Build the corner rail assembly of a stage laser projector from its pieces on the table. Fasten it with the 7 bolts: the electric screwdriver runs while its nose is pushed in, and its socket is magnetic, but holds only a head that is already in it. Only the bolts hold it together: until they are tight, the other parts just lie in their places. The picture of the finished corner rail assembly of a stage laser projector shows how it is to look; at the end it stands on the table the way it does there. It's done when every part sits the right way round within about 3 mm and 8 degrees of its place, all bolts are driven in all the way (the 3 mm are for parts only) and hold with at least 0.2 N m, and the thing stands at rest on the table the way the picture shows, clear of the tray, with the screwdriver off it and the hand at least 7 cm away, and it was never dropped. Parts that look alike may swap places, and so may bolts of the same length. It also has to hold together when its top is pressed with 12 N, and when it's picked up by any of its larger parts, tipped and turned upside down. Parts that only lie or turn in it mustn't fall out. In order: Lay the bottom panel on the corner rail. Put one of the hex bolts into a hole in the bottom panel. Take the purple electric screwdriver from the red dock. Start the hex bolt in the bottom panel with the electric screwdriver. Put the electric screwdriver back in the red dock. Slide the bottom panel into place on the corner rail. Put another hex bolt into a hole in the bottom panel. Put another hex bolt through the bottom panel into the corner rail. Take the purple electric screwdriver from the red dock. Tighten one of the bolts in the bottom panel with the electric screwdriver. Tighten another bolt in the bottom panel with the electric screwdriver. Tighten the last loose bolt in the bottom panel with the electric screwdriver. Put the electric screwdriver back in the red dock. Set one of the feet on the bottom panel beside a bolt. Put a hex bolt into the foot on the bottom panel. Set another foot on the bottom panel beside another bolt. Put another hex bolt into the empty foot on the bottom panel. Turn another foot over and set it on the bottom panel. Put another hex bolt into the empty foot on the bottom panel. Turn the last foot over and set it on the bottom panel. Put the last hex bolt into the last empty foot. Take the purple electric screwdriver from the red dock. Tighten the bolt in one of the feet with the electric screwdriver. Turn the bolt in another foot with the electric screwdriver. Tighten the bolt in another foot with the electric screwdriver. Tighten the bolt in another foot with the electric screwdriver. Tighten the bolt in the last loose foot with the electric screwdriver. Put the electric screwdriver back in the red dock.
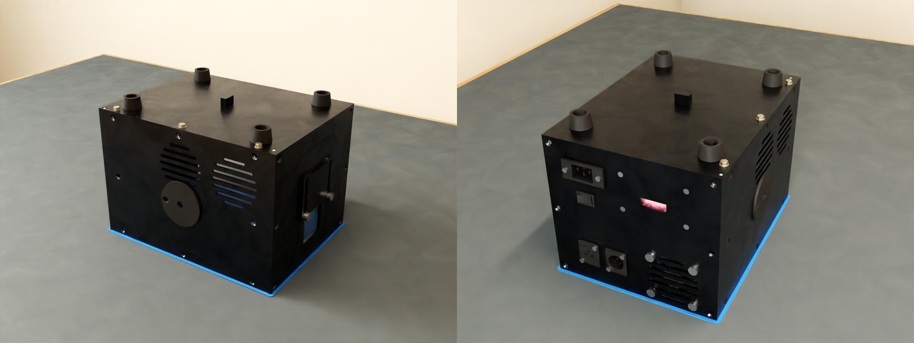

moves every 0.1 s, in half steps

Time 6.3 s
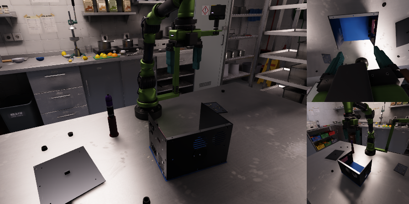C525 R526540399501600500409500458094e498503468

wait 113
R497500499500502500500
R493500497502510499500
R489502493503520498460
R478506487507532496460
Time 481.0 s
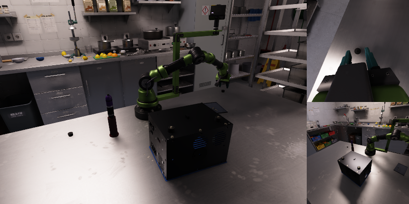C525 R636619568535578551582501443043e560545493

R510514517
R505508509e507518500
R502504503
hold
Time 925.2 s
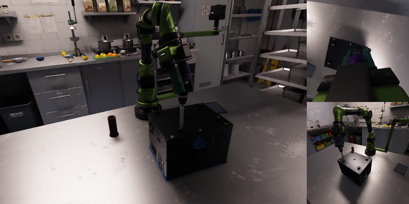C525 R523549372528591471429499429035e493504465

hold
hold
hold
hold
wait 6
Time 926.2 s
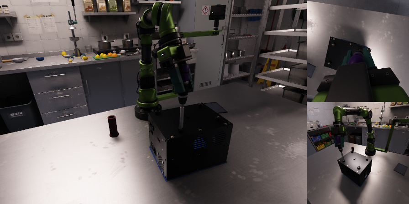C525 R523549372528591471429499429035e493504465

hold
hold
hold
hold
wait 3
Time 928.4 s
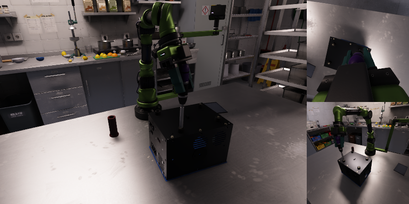C525 R523549372528591471429499429035e493504465

hold
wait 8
R500500500
R500498500
R500496500
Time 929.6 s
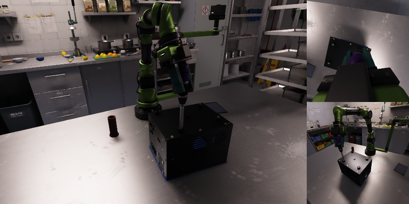C525 R523549372528591471429499429034e493504465

R500494500
hold
hold
R500498500
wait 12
R498498501
hold
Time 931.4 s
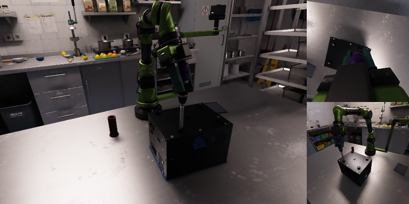C525 R523548372528591470429499429034e493504465

hold
R500500500
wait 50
R500496500
R499494503
R495494510
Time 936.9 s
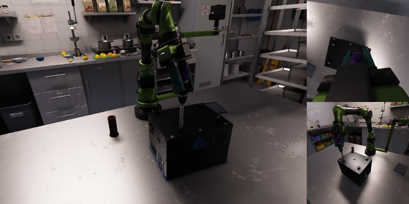C525 R523548372529591471429499429034e493504465

R493494516
R490498515
R493502511
R497506507
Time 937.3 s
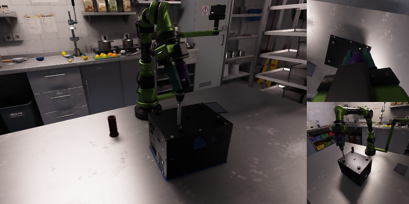C525 R521548375529591470429499429034e493503469

R501506502
hold
R499502498
R499500498
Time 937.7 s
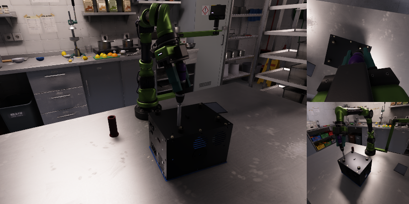C525 R521549376529591471429499429034e493503469

hold
R502498499
hold
hold
R499498498
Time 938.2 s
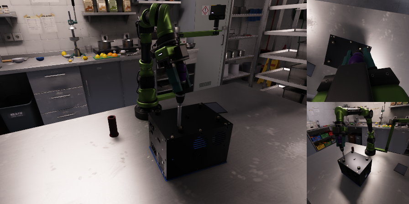C525 R522549375528591471429499429034e493503468

R501498497
hold
hold
hold
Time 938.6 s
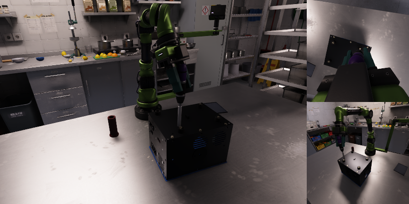C525 R522549375528591471429499429034e493503468

R501498497
hold
hold
hold
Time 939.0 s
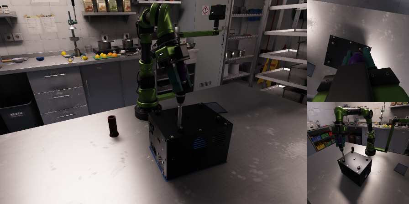C525 R522549374528591471429499429034e493503468

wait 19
R499496503
R499492503
R499488503
R504484502
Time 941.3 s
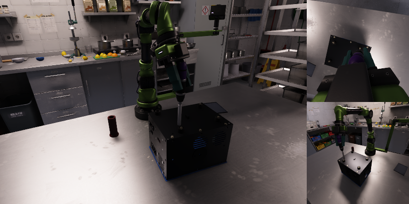C525 R522547375528591470429499429034e493503468

R510484505
R516486507
R518490506
R515494505
